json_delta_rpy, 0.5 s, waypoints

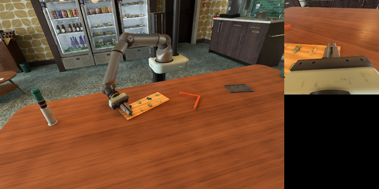R 595 -411 33, 81 48 -34, 52 -86 0, 6. Base. Camera 1220 -443 522, -84 15 -53, 22 97 -8

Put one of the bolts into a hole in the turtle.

{"arm": {"position": {"x": -0.4, "y": 0.4, "z": -2.5}, "rotation": {"roll": 0.0, "pitch": 0.4, "yaw": 0.0}, "grip": 0.03}, "base": {"forward": 0.0, "left": -0.1, "turn_left": 0.0}}
